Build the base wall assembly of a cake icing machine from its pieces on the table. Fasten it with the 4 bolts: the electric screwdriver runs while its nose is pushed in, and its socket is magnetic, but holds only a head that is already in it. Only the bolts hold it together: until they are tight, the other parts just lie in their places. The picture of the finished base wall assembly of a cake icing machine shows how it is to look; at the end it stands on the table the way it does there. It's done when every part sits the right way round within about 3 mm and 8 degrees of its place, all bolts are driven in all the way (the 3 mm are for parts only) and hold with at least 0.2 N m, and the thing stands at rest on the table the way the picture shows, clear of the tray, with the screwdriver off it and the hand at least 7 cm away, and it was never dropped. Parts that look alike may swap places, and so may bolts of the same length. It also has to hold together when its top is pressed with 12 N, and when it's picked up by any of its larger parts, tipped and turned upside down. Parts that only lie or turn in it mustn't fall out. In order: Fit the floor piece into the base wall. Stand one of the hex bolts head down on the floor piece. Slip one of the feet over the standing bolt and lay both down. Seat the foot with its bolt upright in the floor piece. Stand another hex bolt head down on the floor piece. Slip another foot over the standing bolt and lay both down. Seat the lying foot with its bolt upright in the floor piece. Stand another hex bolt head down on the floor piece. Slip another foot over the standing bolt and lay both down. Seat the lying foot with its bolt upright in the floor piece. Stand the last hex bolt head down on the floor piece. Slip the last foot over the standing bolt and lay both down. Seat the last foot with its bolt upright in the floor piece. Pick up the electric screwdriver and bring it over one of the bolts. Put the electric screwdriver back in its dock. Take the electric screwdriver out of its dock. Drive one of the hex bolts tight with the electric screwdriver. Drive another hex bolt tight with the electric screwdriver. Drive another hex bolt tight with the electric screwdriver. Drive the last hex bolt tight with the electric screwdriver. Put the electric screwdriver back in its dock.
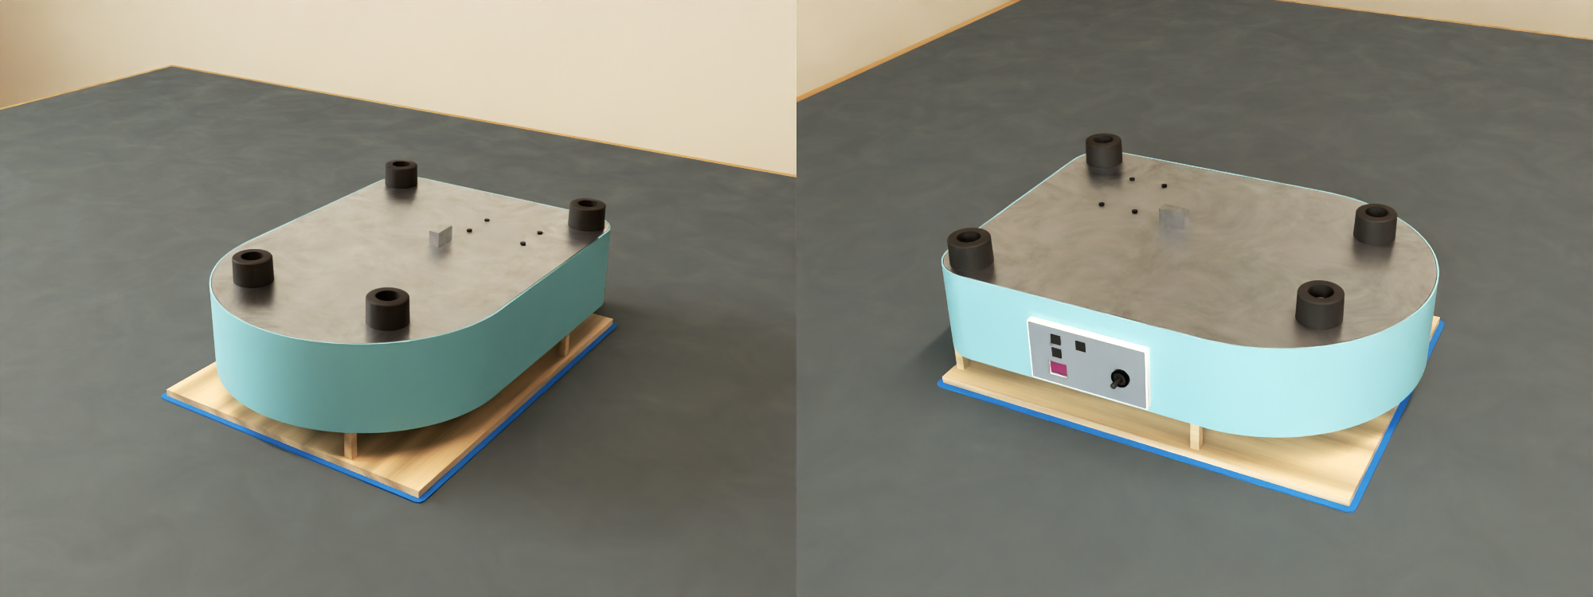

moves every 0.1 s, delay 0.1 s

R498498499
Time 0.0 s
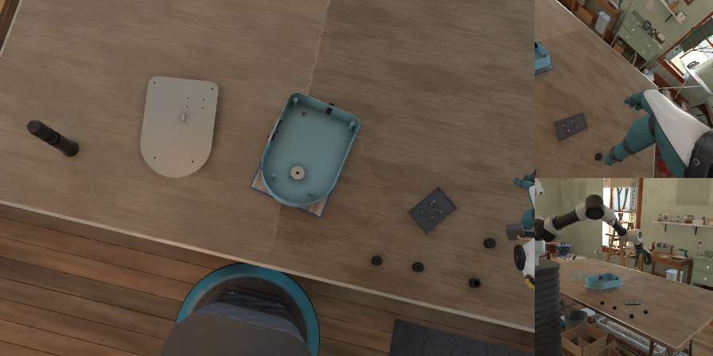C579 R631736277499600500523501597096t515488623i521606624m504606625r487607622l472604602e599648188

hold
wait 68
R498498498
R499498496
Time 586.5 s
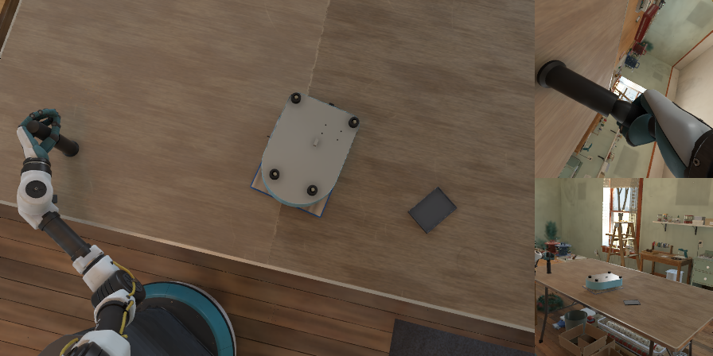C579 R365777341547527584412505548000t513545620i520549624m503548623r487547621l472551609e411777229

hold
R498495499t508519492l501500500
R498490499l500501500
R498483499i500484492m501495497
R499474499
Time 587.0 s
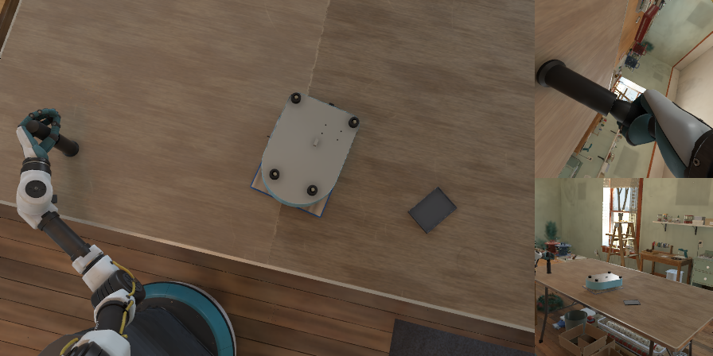C579 R365776341547527584412505548000t513545621i519550624m504548624r487547621l472551609e411777229

R500470498i499483492
R501466498i497483492
R500464499
R499463500i497482491l499500500
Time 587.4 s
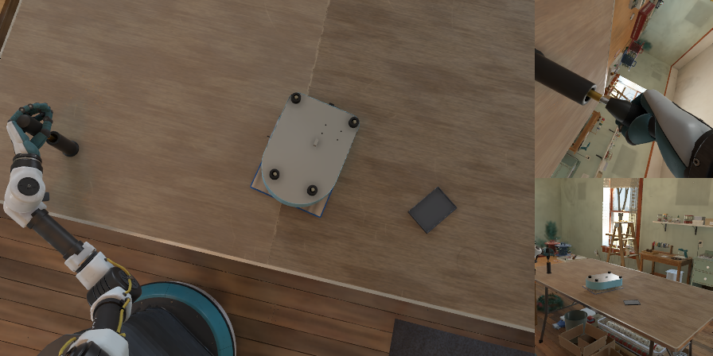C579 R365764341547527584412504548000t515545621i522550625m505548623r487547621l473551608e409775231

R499463499t506518492
R499463498
R500466497l501499500
R500472498499500501500t507518492
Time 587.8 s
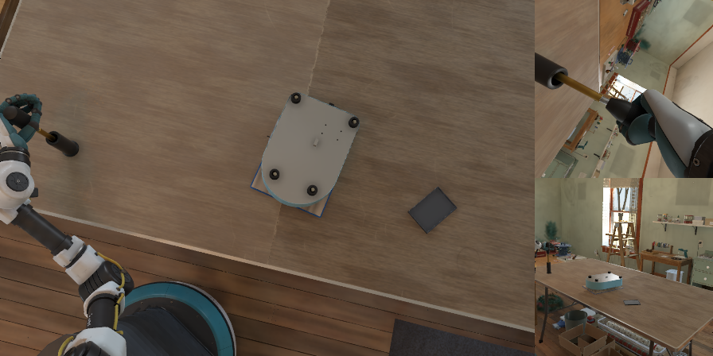C579 R365751341547526584412504548000t514545621i520550625m505548623r487547621l472551608e405773235

R500481498
R500490499
hold
Ri499481490
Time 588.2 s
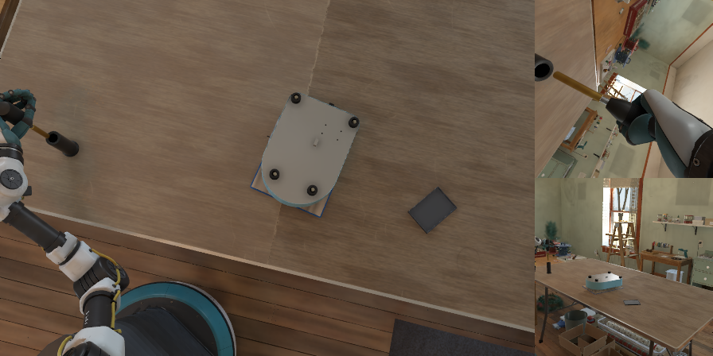C579 R365745341547527584412504548000t514545621i520550625m505548623r487547621l472551609e403771237

hold
Rt508518492
hold
hold
Rl499500500
Ri499480490
Rt508517492
Rl501499500
hold
hold
hold
Rt508517493
hold
hold
hold
hold
hold
Ri499479489
hold
hold
hold
hold
hold
Rt509517493
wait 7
Ri498478489
hold
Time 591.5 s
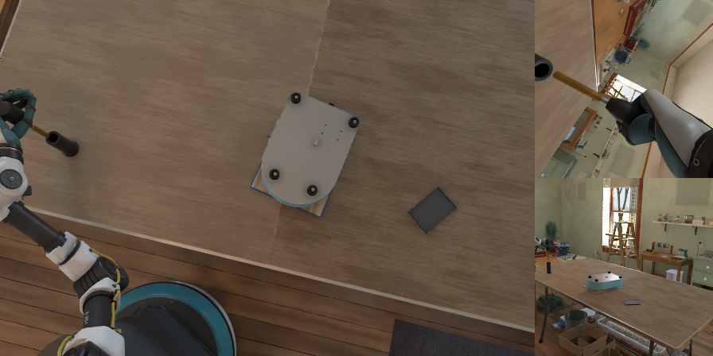C579 R365745341547527584412504548000t515544621i520550625m505548623r487547621l472551609e403771237

Ri498478488
hold
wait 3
R500495498
R501487498
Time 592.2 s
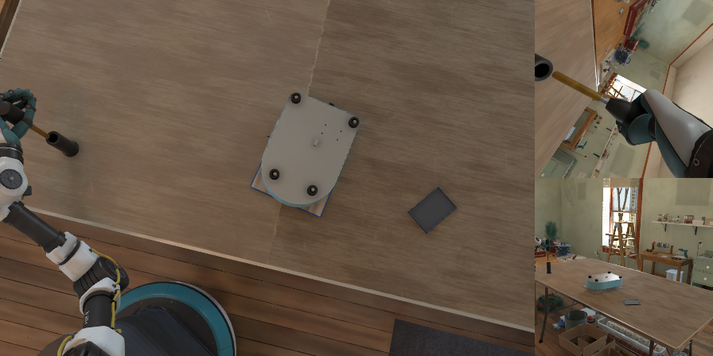C579 R365745341547527584412504548000t515544621i521549625m505547623r487547621l472551609e403771237

R505481496
R516480490500500500500
R524486486500500499500t509517493i498478488l501500500
R522494487
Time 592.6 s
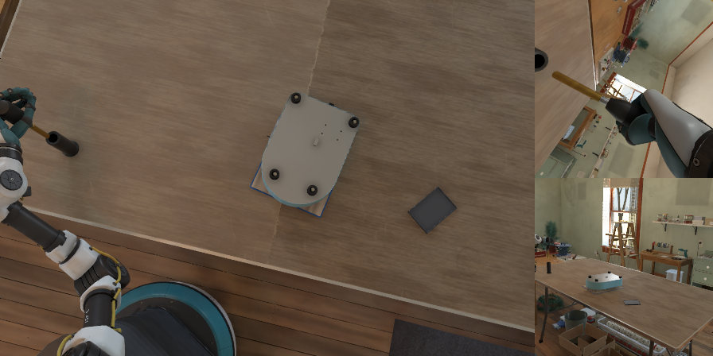C579 R367740340547527584412504547000t515544621i521549625m505547623r487547621l472551609e404770238

R513499492
R505500496
hold
hold
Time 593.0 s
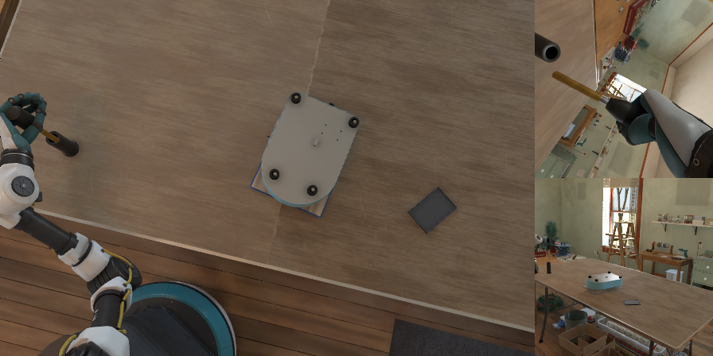C579 R374740336547526584412505547000t515544621i521549625m505547623r487547621l472551609e410772238

hold
hold
B499499498
B495495490
Rt510517493 B489489478
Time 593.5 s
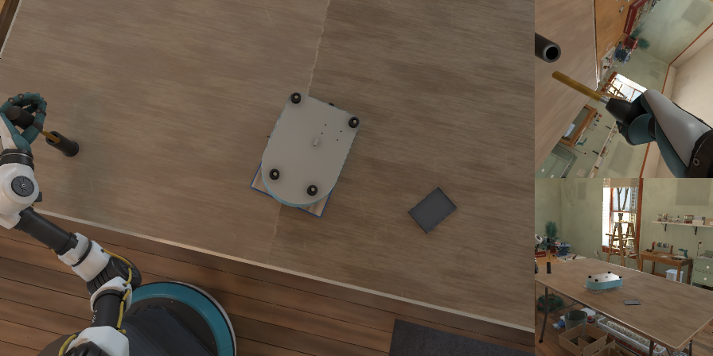C579 R374740336547526584412505548000t515544621i521549625m505547623r487547621l472551609e410772238

B483484466
Ri498477487 B477479455
B472474447
B469471440
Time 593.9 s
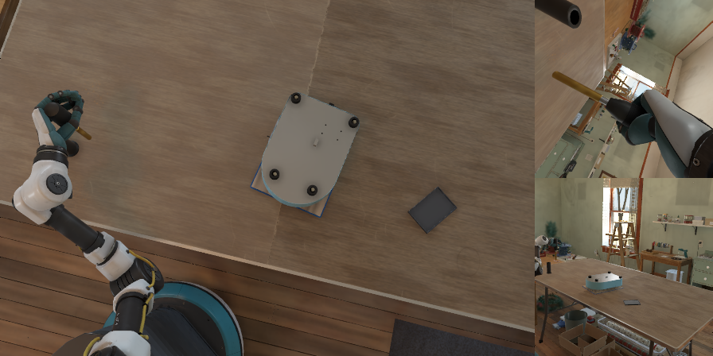C579 R400740338555526579417505556000t515544621i521549625m505547623r487547621l472551609e427772236

B467470436
R497497498500499500500 B465469434
B465469434
B468471438
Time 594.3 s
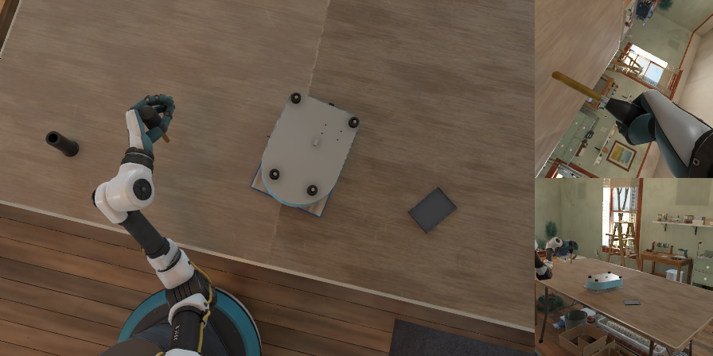C579 R452740334569526568429505570000t515544621i521549625m505547623r487547621l472551609e460772228

B471474444
B474477450
B479481459
B486486471
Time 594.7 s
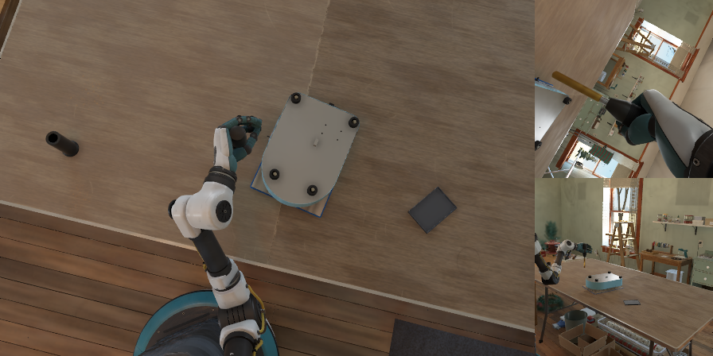C579 R498740320579526555442505581000t515544621i521549625m505547623r487547621l472551609e487772216

B492492484
R497499501
hold
hold
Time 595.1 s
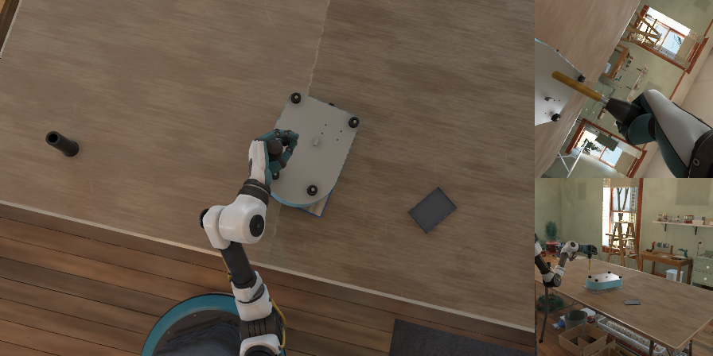C579 R514739314582526551446504584000t515544621i521549625m505547623r487547621l472551609e496772211

Rt511517493
hold
hold
hold
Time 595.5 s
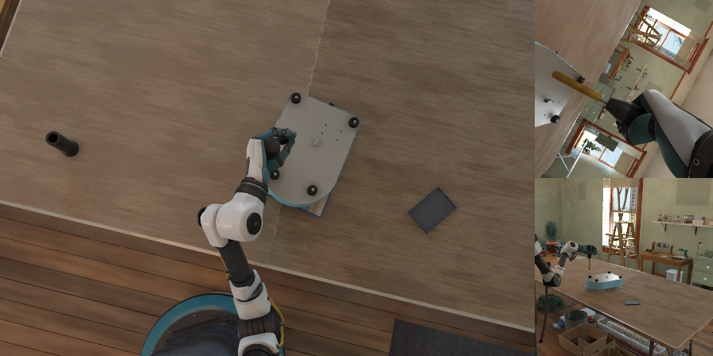C579 R512740315582526551446505584000t515544621i521549625m505547623r487547621l472551609e496772211

hold
hold
hold
hold
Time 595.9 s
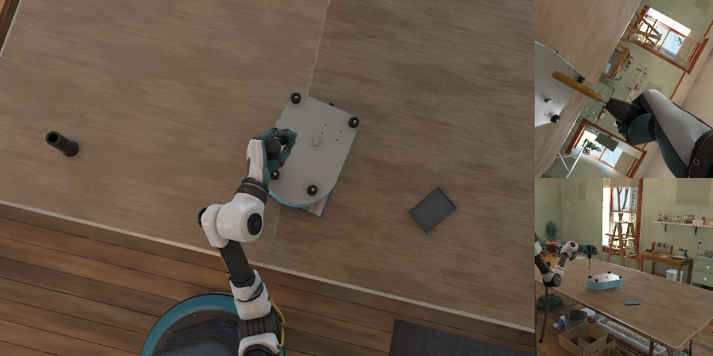C579 R513740315582526551446505584000t515544621i521549625m505547623r487547621l472551609e496772211

hold
R500502497
R502511495500501500500
R504518494
R504519494499501501500
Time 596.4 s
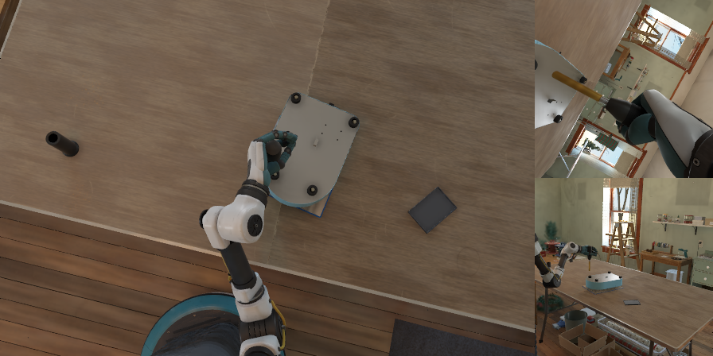C579 R513743314582526550447505585000t515544621i521549625m505547623r487547621l472551609e497773209

R503513495499501501500
R501506497
hold
hold
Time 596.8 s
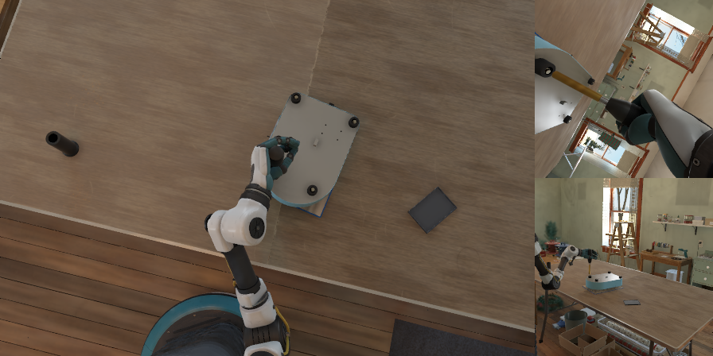C579 R515749313583527549448505585000t515544621i521549625m505547623r487547621l472551609e499775205

hold
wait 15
R500501498501500500500
R500504498502500500500
R501506498
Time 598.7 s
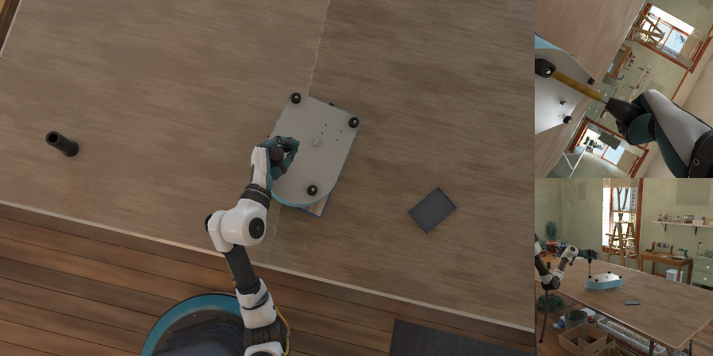C579 R515749313583526549448505585000t515544621i521549625m505547623r487547621l472551609e499775205

R500503499
R500502499
R499501499l500501500
hold
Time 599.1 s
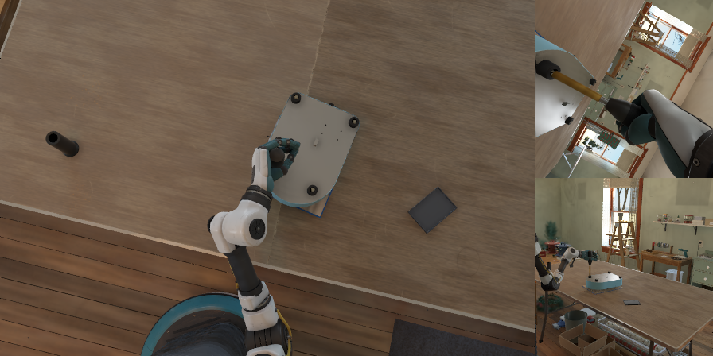C579 R515751313583525550448504585000t515544621i521549625m505547623r487547621l472551609e500776203

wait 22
Rl501500500
hold
hold
hold
hold
hold
Rl499500500
hold
hold
Rl501500500
hold
hold
hold
hold
hold
Rl499500500
hold
hold
Rl501500500
Rl501499500
hold
hold
hold
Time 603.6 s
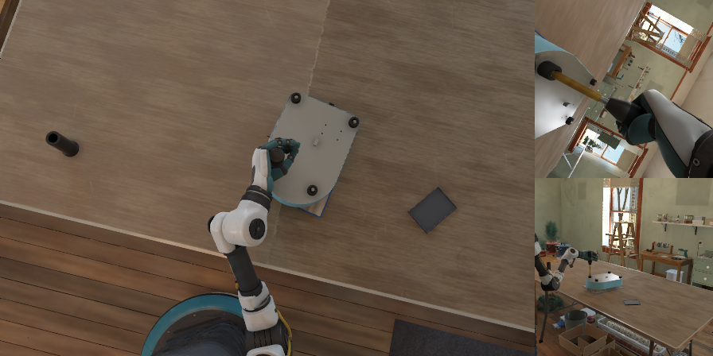C579 R515752313583526550448504585000t515544621i521549625m505547623r487547621l473552609e500776203

hold
R500498498
R501499498
R501499500
R499499502
R497498503
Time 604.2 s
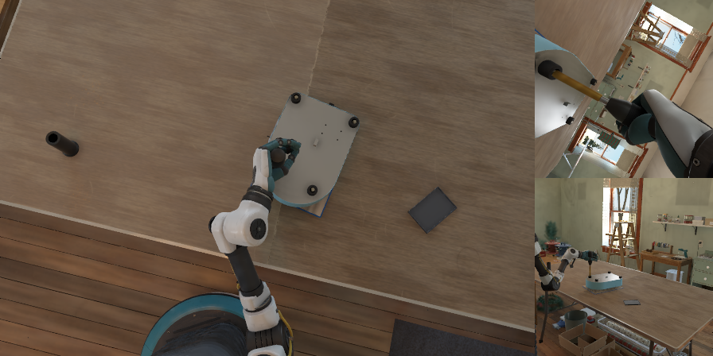C579 R516752313583526550448504585000t515544621i521549625m505547623r487547621l473552609e501776202

R495498501
R495498499
R495498498
R497498496
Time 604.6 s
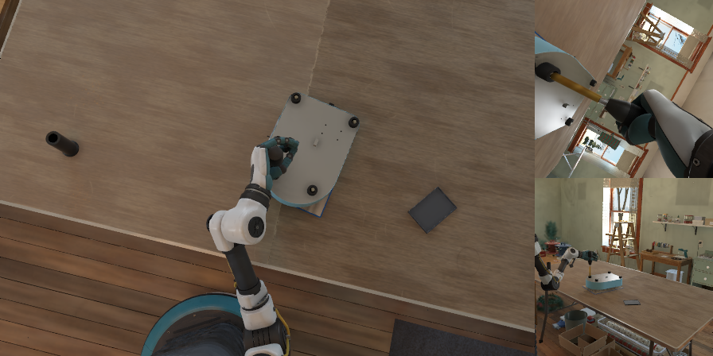C579 R514752313583526550448504585000t515544621i521549624m505547623r487547621l473552609e499776203

R498498495
R501499495
R503499496
R503499498
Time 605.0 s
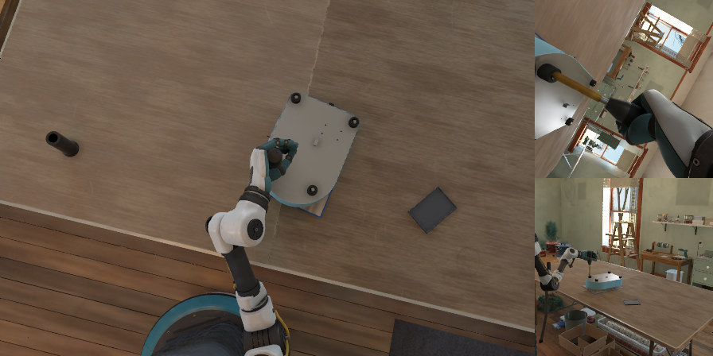C579 R514752312583526550448504585000t515544621i521549625m505547623r487547621l473552609e499776203

R502498500
R500498502
R498499502
R497499500
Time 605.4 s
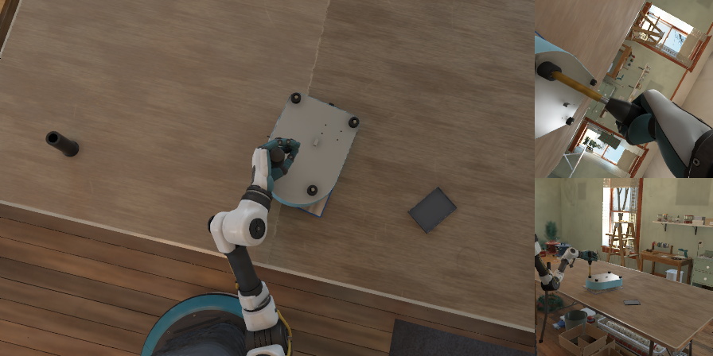C579 R515752313583526549448504585000t515544621i521549625m505547623r487547621l473552609e500776203

R497499497
hold
hold
hold
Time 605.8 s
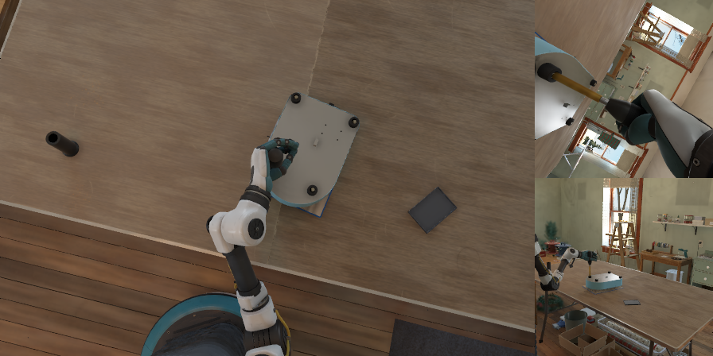C579 R515752313583526550448504585000t515544621i521549625m505547623r487547621l473552609e499776203

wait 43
R500499498
R501499498
R501499498
hold
hold
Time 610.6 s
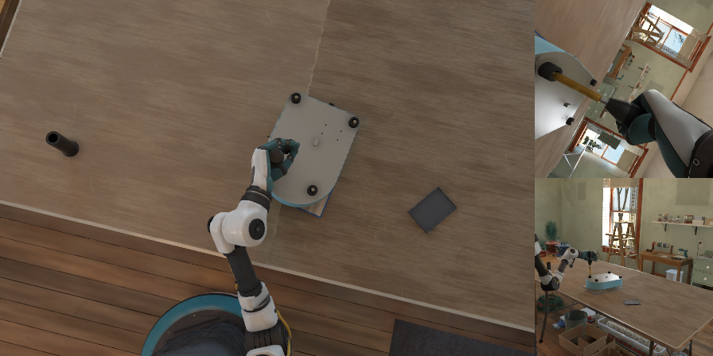C579 R515752312583526550448504585000t515544621i521549625m505547623r487547621l473552609e500776203

R499497499
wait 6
Rl499500500
hold
hold
Rl501500500
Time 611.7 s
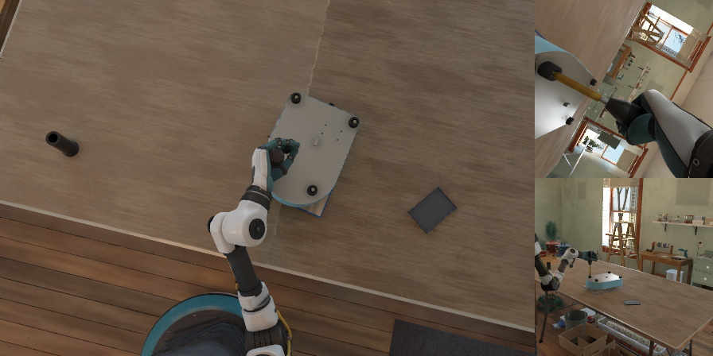C579 R515752312583525550448504585000t515544621i521549625m505547623r487547621l472552609e500776203

hold
R499498498
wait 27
Rt510517493
hold
hold
hold
hold
hold
hold
hold
hold
hold
R498498499
hold
R497498499
hold
hold
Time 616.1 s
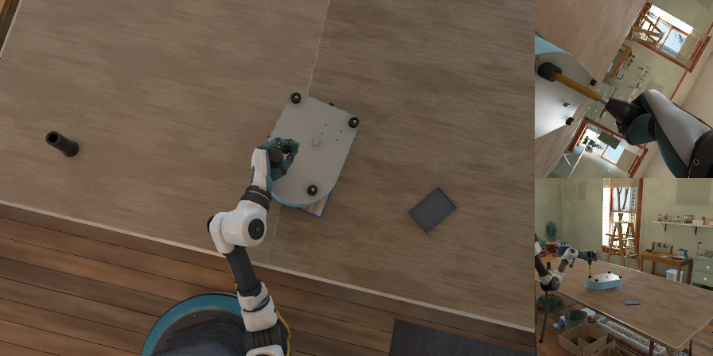C579 R515752313583525550448504585000t515544621i521549625m505547623r487547621l472552609e500776203

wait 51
R498498499
hold
hold
R497498498
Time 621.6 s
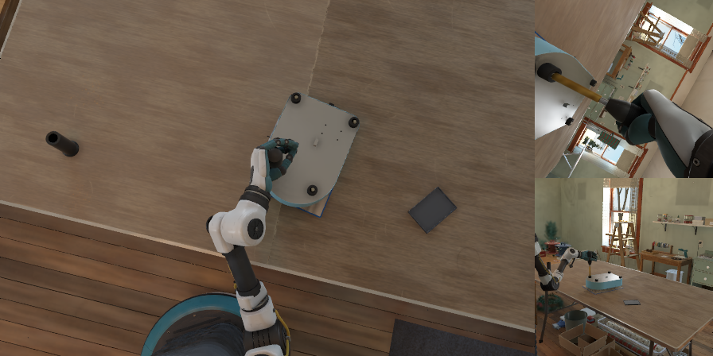C579 R514752313583525550448504585000t515544621i521549625m505547623r487547621l473552609e499776203

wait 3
R499498499
hold
R499497499
hold
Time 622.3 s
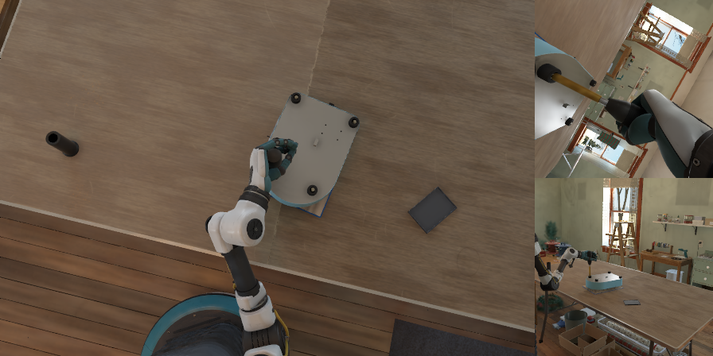C579 R514752313583525550448504585000t515544621i521549625m505547623r487547621l473552609e499776203

hold
hold
hold
hold
hold
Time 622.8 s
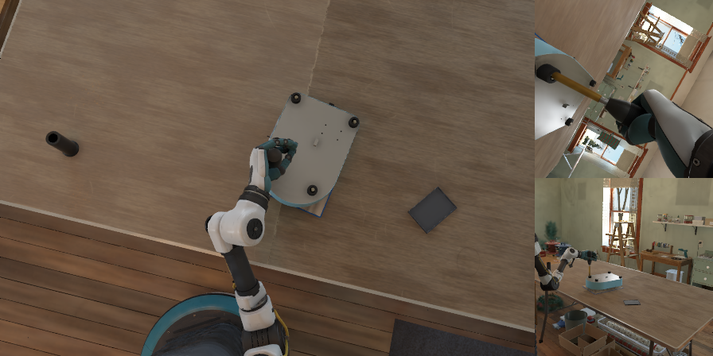C579 R514752313583525550448504585000t515544621i521549625m505547623r487547621l473552609e499776203

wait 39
R499497499
R499493499
R500490499
R501487499
R502488499
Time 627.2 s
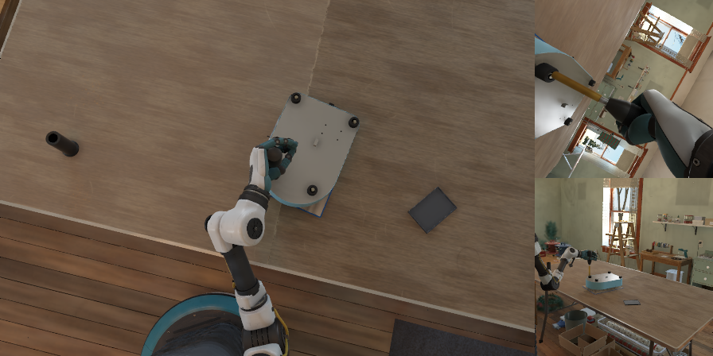C579 R514751313583526550448504585000t515544621i521549625m505547623r487547621l473552609e498776204

hold
hold
R499497499
hold
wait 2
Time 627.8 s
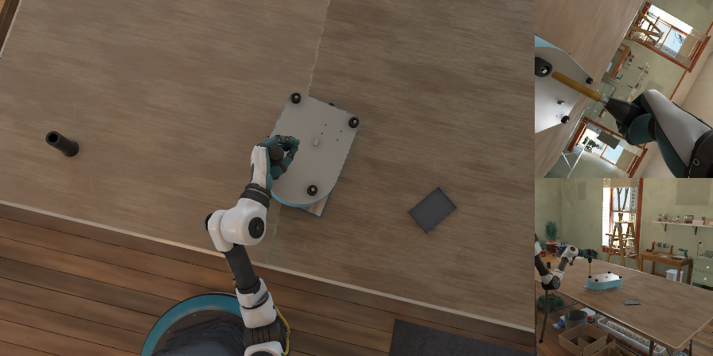C579 R515748313583525550448504585000t515544621i521549625m505547623r487547621l473552609e499775205

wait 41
R501498498
R506499495
R511501493500500501500
R513502492
